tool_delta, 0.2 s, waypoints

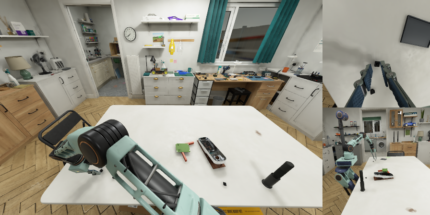R -389 682 349, 13 97 22, -4 -21 98, 25. Base. Head 1 33. Camera 725, 0 54 84, 100 0 0

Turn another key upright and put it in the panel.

R497506502517506532500 B500500500 E500500
